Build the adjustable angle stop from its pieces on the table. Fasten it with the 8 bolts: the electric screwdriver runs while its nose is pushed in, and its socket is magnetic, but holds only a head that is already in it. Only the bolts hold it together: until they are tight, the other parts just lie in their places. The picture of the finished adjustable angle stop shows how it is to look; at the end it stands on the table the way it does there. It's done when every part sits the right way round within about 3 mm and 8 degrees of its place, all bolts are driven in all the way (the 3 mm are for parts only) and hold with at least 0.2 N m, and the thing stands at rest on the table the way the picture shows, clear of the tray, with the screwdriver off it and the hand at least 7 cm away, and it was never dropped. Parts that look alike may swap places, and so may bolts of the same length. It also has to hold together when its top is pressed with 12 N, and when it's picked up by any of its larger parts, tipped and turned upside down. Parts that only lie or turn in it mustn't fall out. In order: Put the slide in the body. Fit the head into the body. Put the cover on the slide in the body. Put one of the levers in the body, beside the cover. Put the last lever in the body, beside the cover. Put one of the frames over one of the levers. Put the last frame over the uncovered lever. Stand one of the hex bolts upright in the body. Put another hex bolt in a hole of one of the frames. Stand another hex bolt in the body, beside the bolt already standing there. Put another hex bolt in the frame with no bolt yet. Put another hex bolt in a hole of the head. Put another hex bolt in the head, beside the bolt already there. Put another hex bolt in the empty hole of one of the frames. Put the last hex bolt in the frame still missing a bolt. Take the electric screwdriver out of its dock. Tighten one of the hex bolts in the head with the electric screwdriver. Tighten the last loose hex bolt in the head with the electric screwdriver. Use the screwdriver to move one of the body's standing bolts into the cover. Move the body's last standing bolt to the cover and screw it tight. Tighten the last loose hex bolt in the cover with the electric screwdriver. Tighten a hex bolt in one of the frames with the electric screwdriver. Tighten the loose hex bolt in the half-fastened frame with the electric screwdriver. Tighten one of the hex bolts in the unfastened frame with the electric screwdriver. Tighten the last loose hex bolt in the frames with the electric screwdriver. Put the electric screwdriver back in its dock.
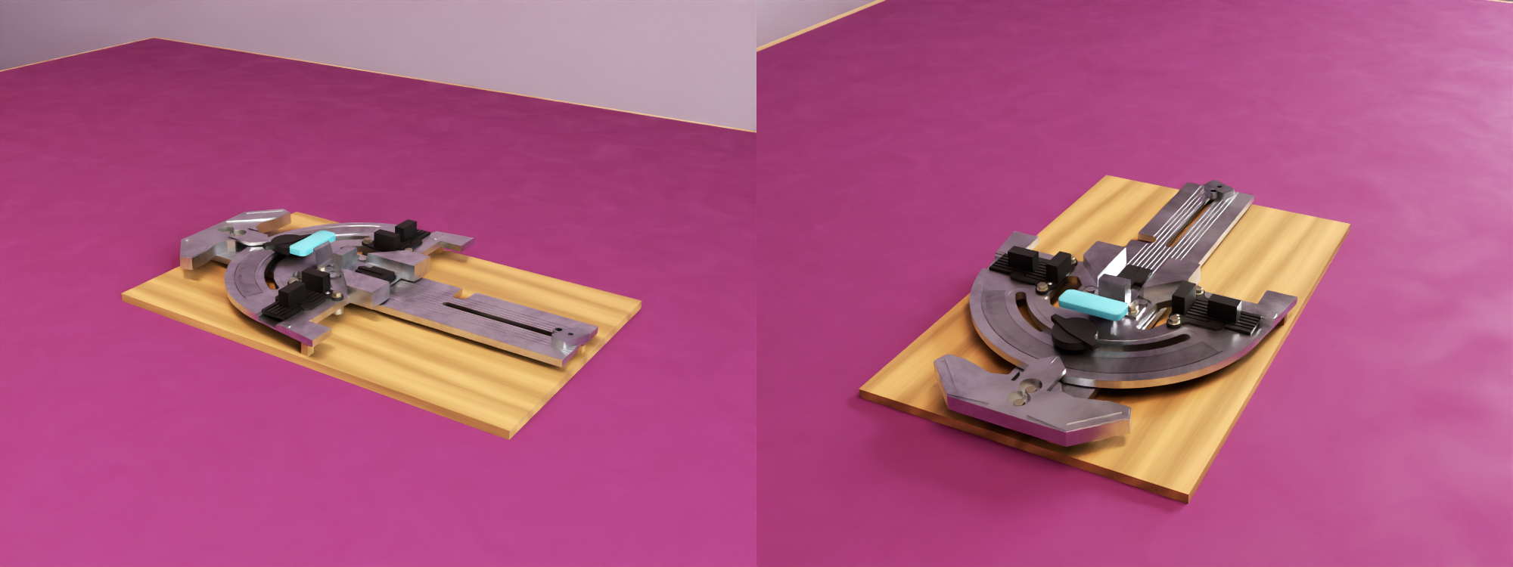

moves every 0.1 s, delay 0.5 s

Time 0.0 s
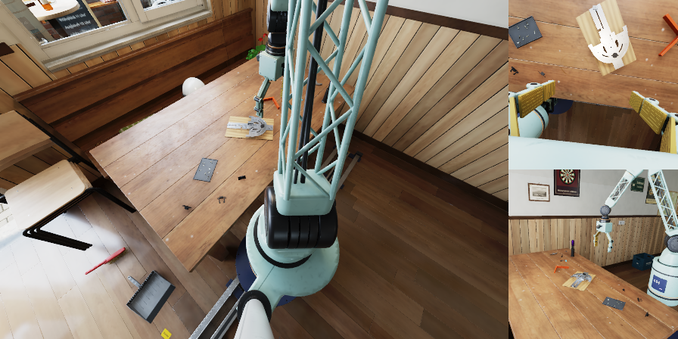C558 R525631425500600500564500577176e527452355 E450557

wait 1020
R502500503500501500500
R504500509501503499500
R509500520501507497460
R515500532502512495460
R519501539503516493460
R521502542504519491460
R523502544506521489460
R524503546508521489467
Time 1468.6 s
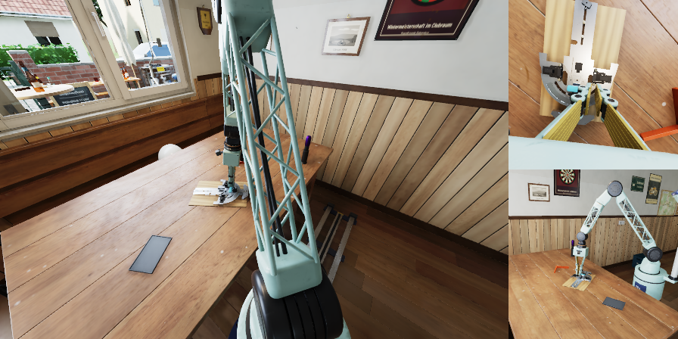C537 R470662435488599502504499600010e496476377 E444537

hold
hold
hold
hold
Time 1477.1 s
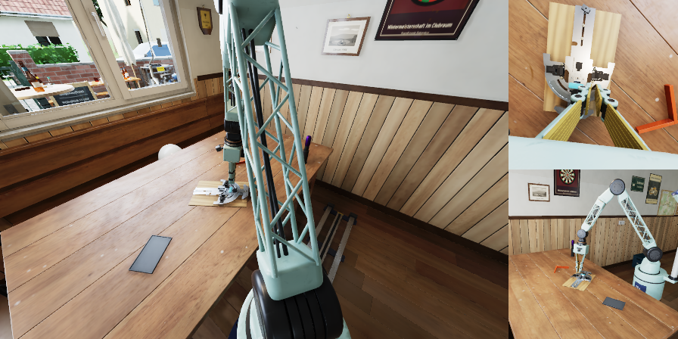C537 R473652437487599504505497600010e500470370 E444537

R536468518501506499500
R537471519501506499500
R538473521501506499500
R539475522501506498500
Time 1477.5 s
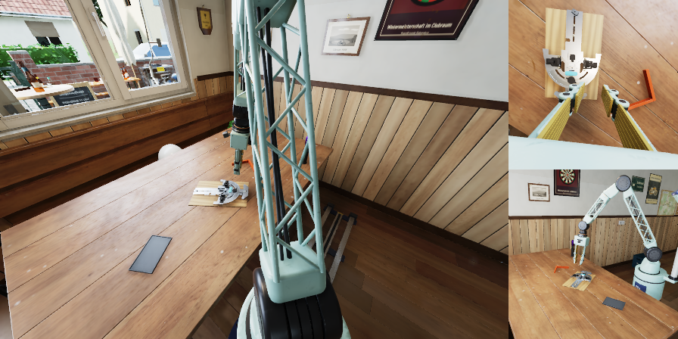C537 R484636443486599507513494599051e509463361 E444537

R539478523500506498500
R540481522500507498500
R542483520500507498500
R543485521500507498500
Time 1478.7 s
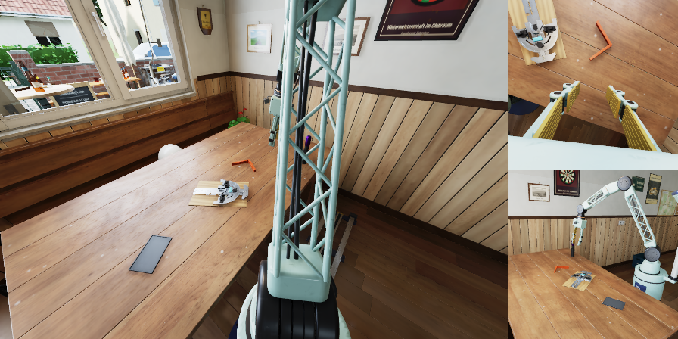C537 R536607472491599510539494592070e532464362 E444537

R546503524499506497500
R545507525499506497500
R543509525499506497500
R542511523499505497500
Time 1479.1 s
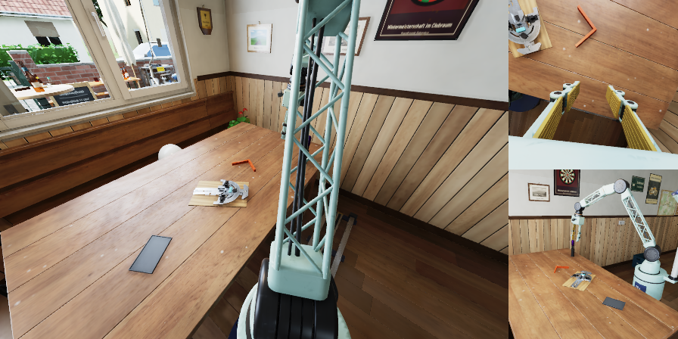C537 R555603483495600508547496588070e540470371 E444537

R540512520499504497500
R533513517499504498500
R524513513499503498500
R516511510500502498500
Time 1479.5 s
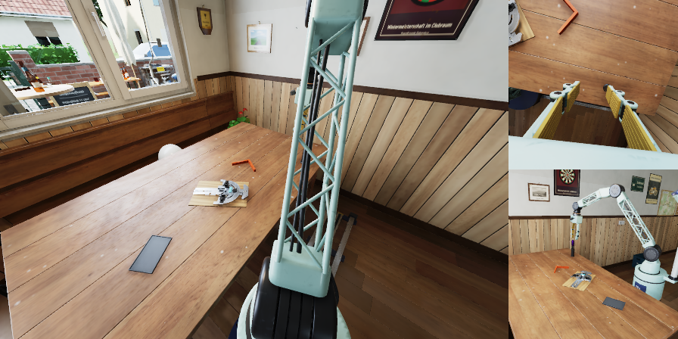C537 R575605493497600505555498584070e550480382 E444537

R511508507
R505504504501501498500
hold
hold
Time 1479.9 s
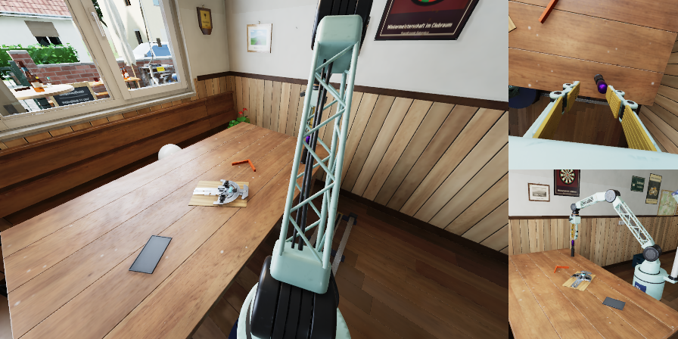C537 R590610501499600501559500580070e557491392 E444537

R500501500
hold
hold
hold
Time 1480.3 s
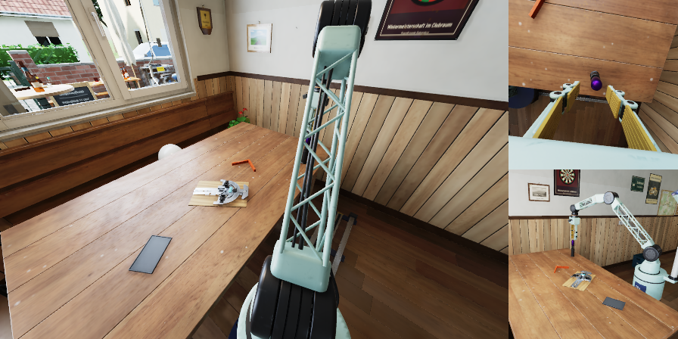C537 R592612503500600502560498580070e559493394 E444537

hold
hold
hold
hold
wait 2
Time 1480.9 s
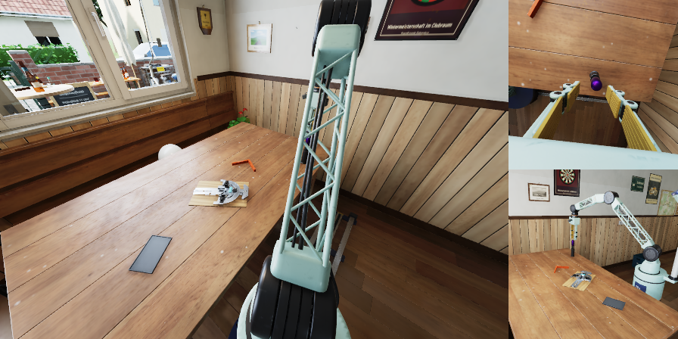C537 R592612503501600502560498580070e558493393 E444537

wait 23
R500500500500500500490
R501504502
R501510505499500501500
R502517507
R502523506499500501500
R501523504
R500520502
R499516500
R500514500
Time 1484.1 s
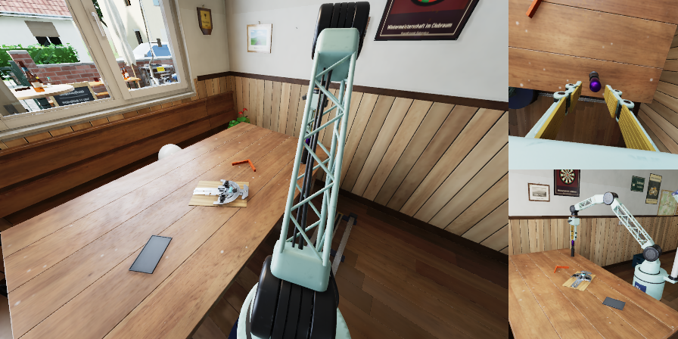C537 R592616504500600501560499580060e559496396 E444537

R500510500
R500507500
R500503500
R500501500500500500460
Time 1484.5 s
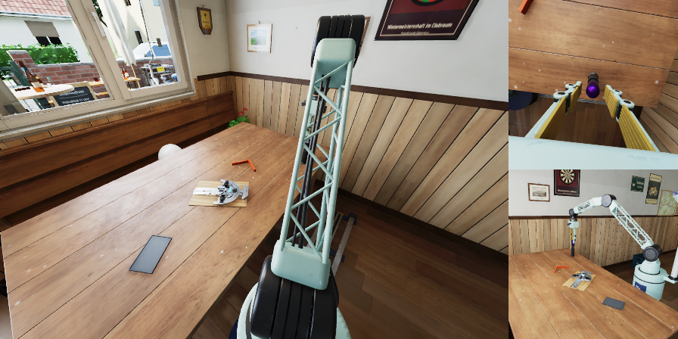C537 R592626505499600500560500580060e560500400 E444537

R500500500500500500460
R500500500500500500460
R500500500500500500460
R500500500500500500462
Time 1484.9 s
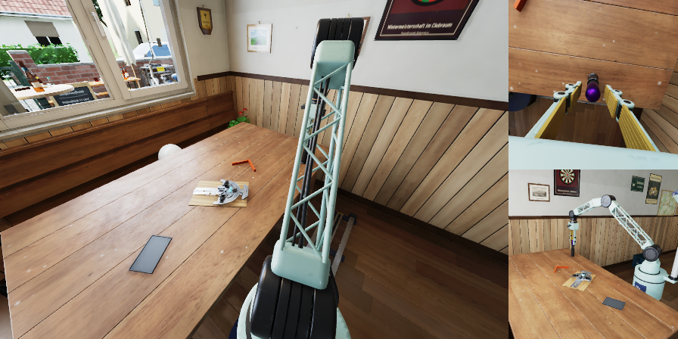C537 R592628505500600501560500580060e561501400 E444537

hold
hold
hold
hold
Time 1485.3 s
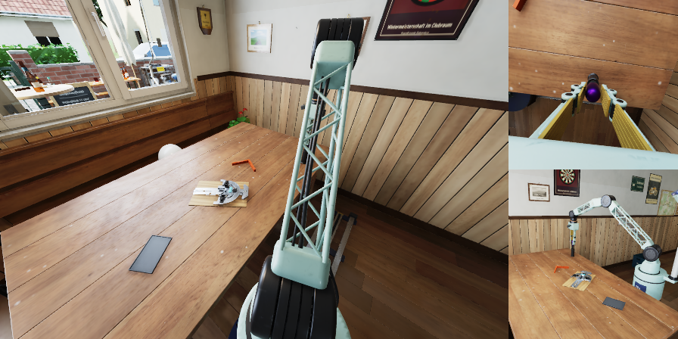C537 R592628505499600500560500580034e561501400 E444537

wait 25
R499495500
R499488500
R499478501
R500471501
R501469500
R502469499
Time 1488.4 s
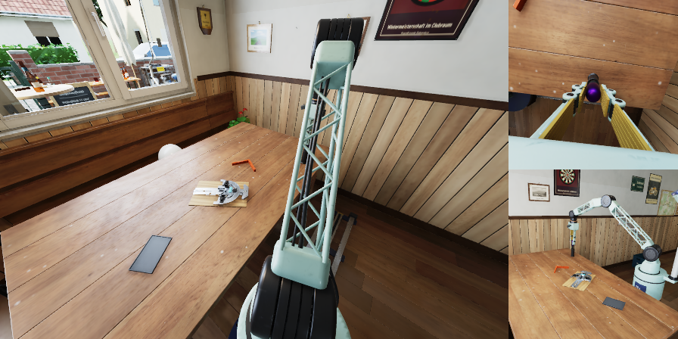C537 R592628505499600500560500580034e560501400 E444537

R502470499
R501470500
R498471499
R493474495500501500500
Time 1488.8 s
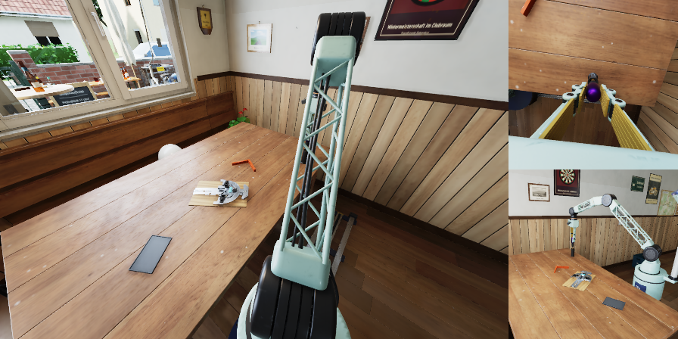C537 R592615506500600501560500580034e560498397 E444537

R481481486501503500500
R468491476500505500500
R461497470499506500500
R459499470498506500500
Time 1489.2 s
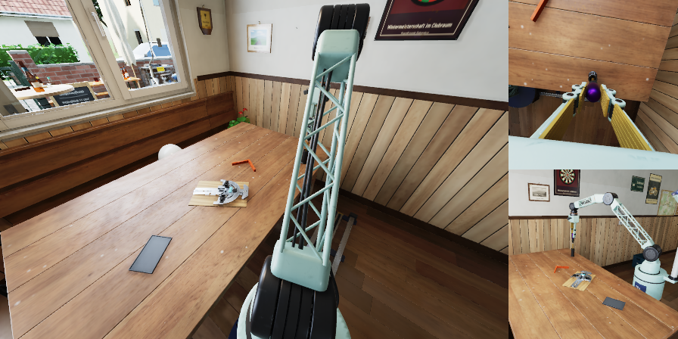C537 R592604505499600501560500580034e559495395 E444537

R458500470498506501500
R458503470497506502500
R459503469497505502500
R459503470498504501500
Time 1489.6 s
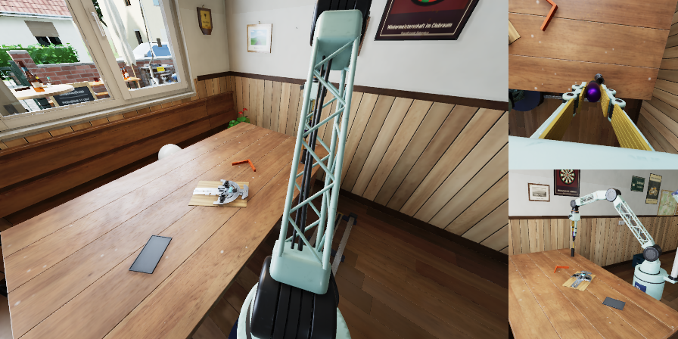C537 R581600496500600502566498575034e551483385 E444537

R460502470498504501500
R460503471498504501500
R461504471499504501500
R459503470499504501500
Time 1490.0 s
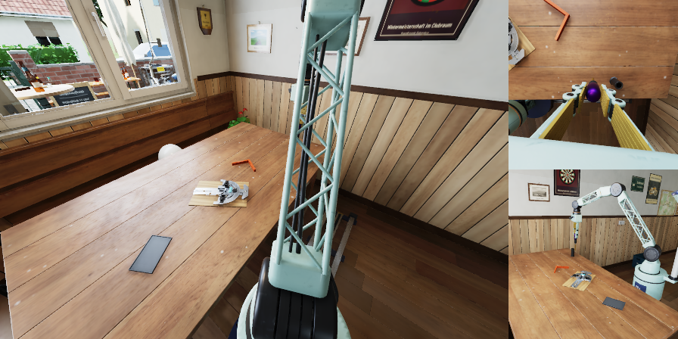C537 R560601481500600501573499569034e542473374 E444537

R458503468499504501500
R457504468499504501500
R458506467499503502500
R459506466499503502500
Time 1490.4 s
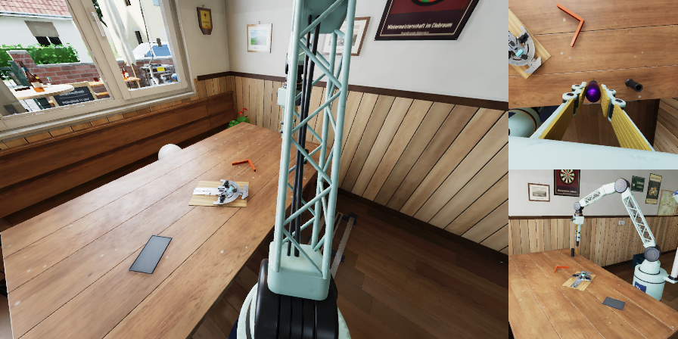C537 R543603468501600501577499564034e533465364 E444537

R461507467499503502500
R460507468499503502500
R461509471499502501500
R461511472499502501500
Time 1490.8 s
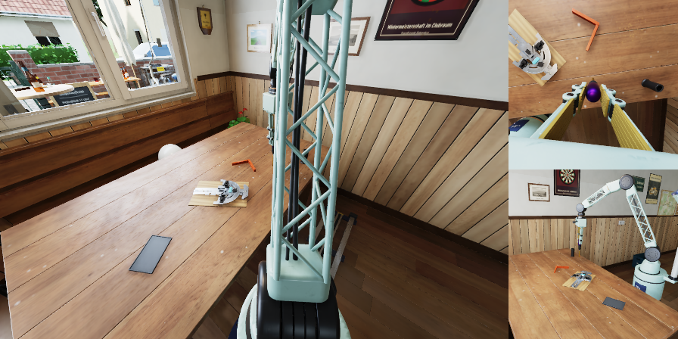C537 R526606455501600502580498560034e524459354 E444537

R463514473499502502500
R465515473499502502500
R470515477
R476513483498500501500
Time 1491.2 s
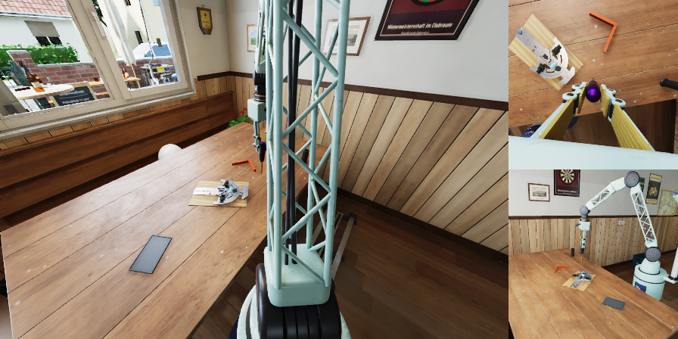C537 R509610441501600503583498556034e517455345 E444537

R484510489497500501500
R489508493
R495504496
R498501499
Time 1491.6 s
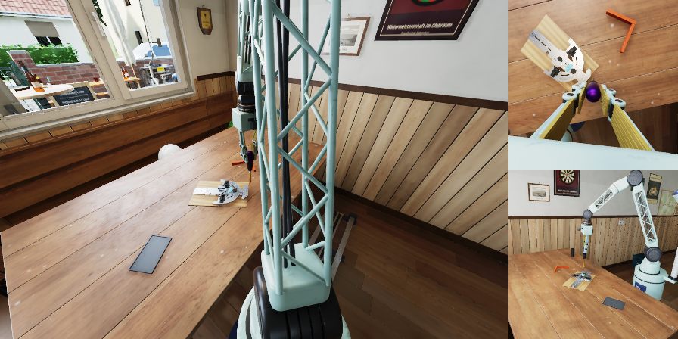C537 R494616430501600503584498554034e511453341 E444537

R500499500500499501500
hold
hold
hold
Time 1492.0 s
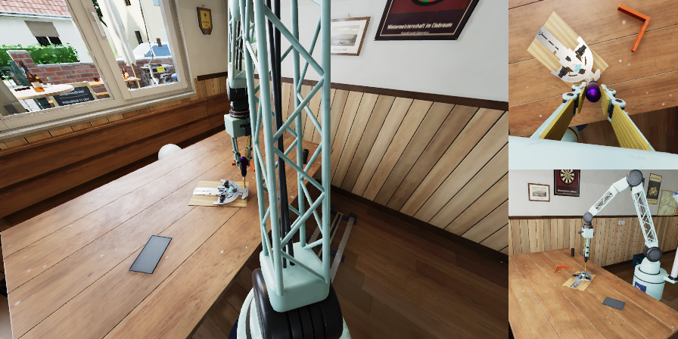C537 R489620426501600500584499554034e509454342 E444537

hold
hold
hold
hold
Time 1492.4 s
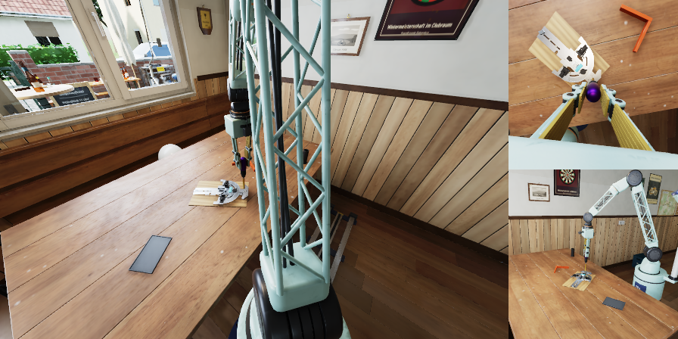C537 R489620426500600500584500555034e509454342 E444537

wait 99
R503501497
R505502495
R505504495
R504505496
hold
hold
R500499500
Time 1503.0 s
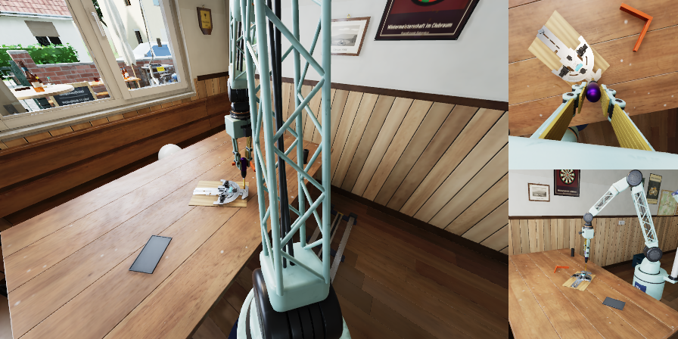C537 R490621425500600500584500555034e509454342 E444537

hold
hold
hold
hold
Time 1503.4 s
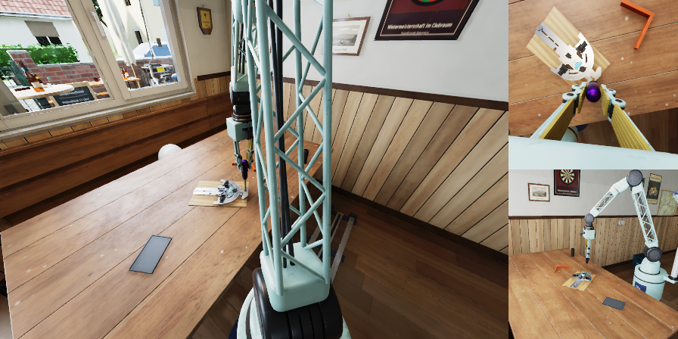C537 R491622424500600500584500555034e509454342 E444537

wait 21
R500501500
R500502500
R500503500
R500503500
R500503500
R500504500
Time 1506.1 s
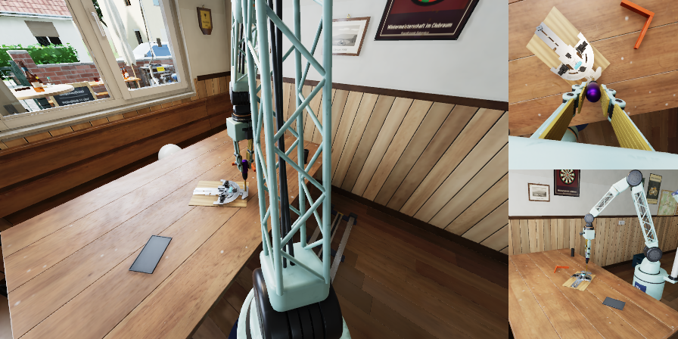C537 R491623424500600500584500555034e509454343 E444537

hold
hold
R500503500
hold
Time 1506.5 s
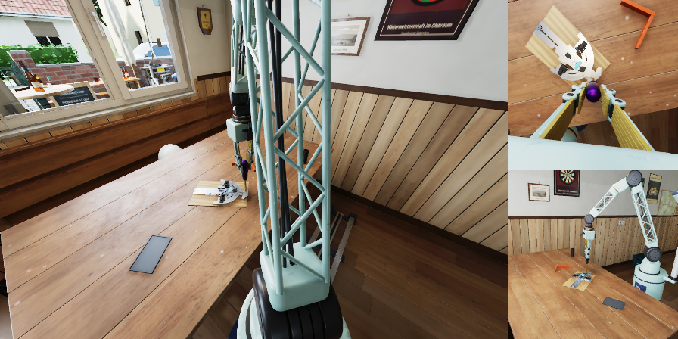C537 R491624424500600500584500555034e509455343 E444537

hold
R500503500
hold
R500504500
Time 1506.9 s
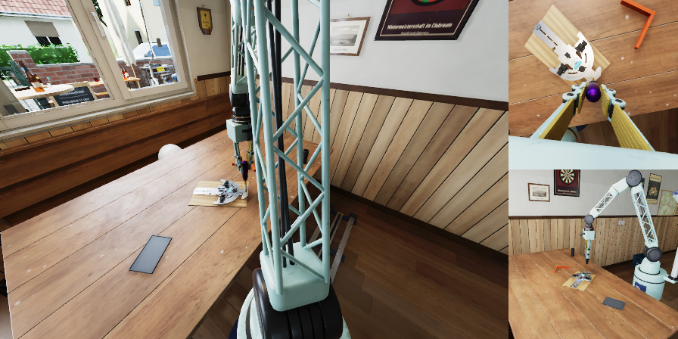C537 R491624424500600500584500555034e509455344 E444537

hold
hold
R500503500
hold
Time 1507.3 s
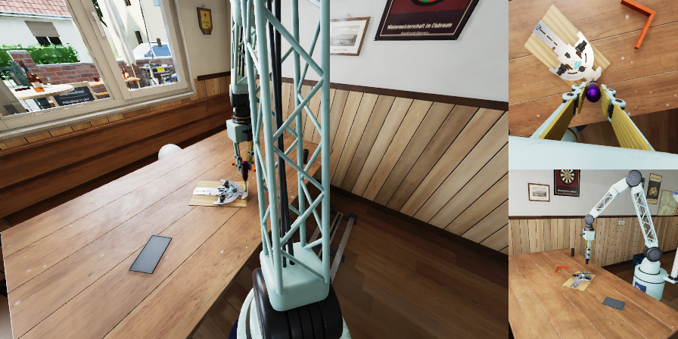C537 R491625424500600500584500555034e509455344 E444537

hold
hold
R500504500
hold
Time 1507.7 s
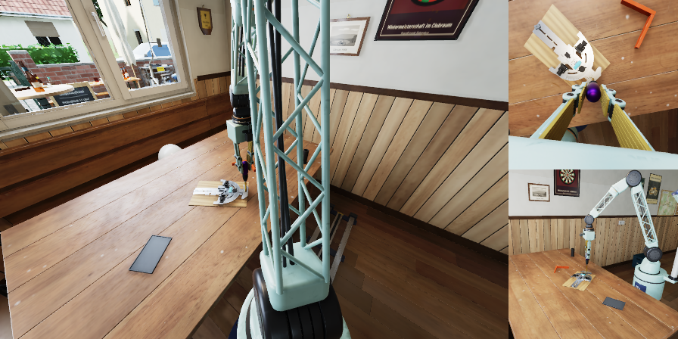C537 R491625424500600501584500555034e509455344 E444537

hold
hold
hold
hold
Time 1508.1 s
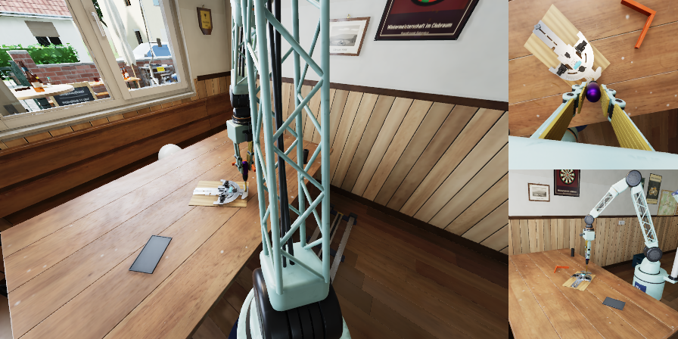C537 R491625424500600501584500555034e509455344 E444537

hold
R500504500
hold
hold
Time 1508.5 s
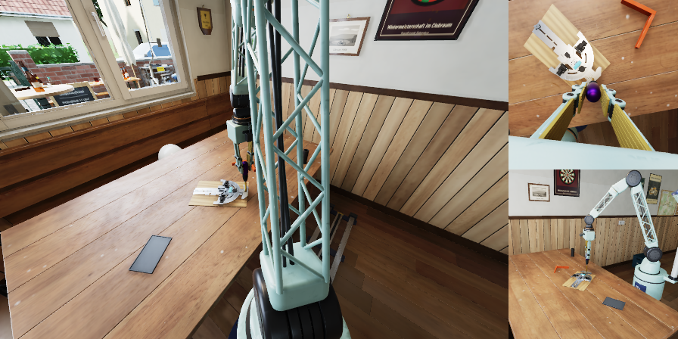C537 R491625424500600500584500555034e509455344 E444537

hold
hold
hold
R500504500
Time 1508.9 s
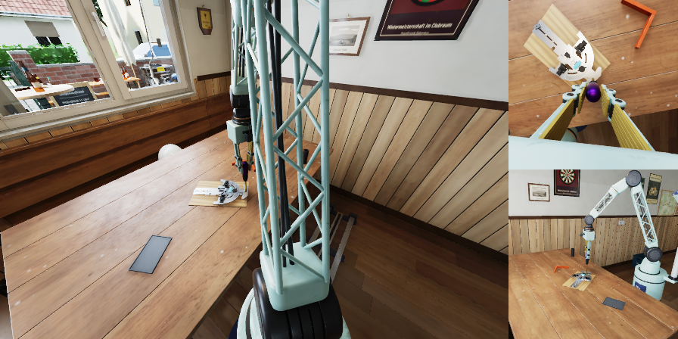C537 R491625424500600500584500555034e509455344 E444537

hold
hold
hold
hold
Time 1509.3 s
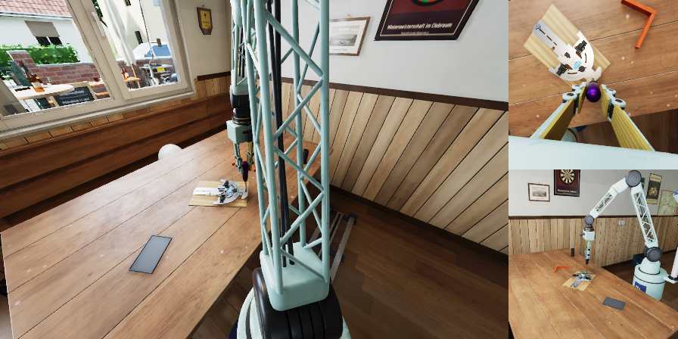C537 R491625424500600500584500555034e509455344 E444537

R500504500
hold
hold
hold
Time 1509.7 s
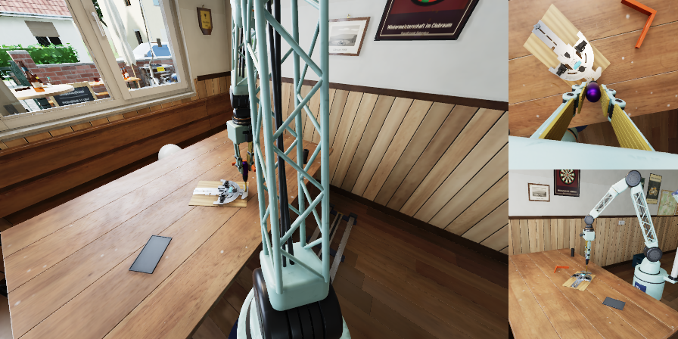C537 R491626424500600500584500555034e509455345 E444537

hold
R500504500
hold
hold
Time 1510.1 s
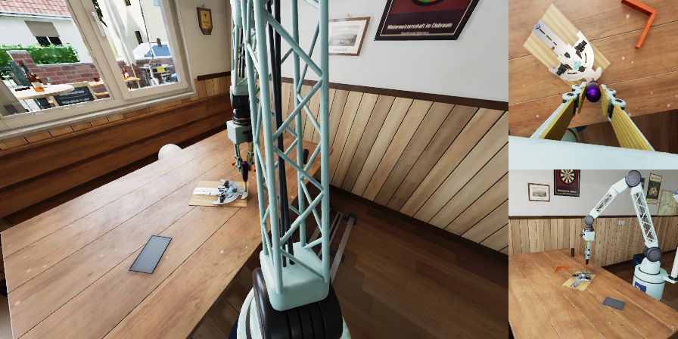C537 R491626424500600500584500555034e509455345 E444537

hold
R500504500
hold
hold
